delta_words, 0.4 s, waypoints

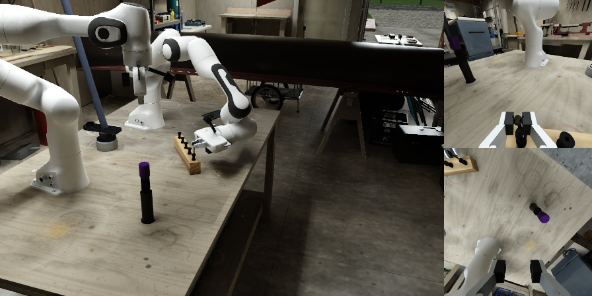R -255 349 1180, 0 100 0, 21 0 -98, 31. L -99 623 1448, -89 12 -45, -44 4 89, 10. Camera 1511, 1 40 92, 100 -2 0

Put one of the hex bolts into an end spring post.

R right 0 L right 1 down 2 away 1 tipnear 5 tipright 3 close 10
